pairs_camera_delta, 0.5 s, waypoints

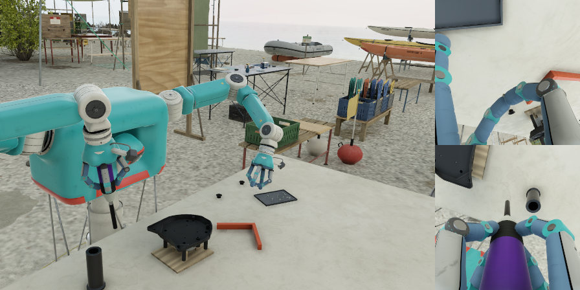R -267 95 903, 0 86 51, -94 18 -30, 28, tips 0 -22 120, 21 0 119, 0 20 119, -21 0 120. L 147 157 1408, -28 96 -9, 92 24 -32, 0, tips 0 5 111, 81 0 119, 0 -6 111, -81 0 119. Base. Camera 675, 5 -95 -32

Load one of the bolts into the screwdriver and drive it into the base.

R: position x=+67 y=-38 z=+21 rotation rx=+21.2 ry=+35.7 rz=+20.5 grip=-15 thumb thumb_x=+0 thumb_y=+21 thumb_z=-11 index index_x=-34 index_y=+6 index_z=-26 middle middle_x=-1 middle_y=-36 middle_z=-29 ring ring_x=+35 ring_y=+6 ring_z=-27 | L: position x=-72 y=+9 z=-87 rotation rx=-16.9 ry=+5.1 rz=+8.7 thumb thumb_x=+0 thumb_y=-3 thumb_z=-1 index index_x=+0 index_y=+0 index_z=+0 middle middle_x=+0 middle_y=+5 middle_z=-3 ring ring_x=+0 ring_y=+0 ring_z=+0 | base forward=+0 left=+0 turn_left=+0.0
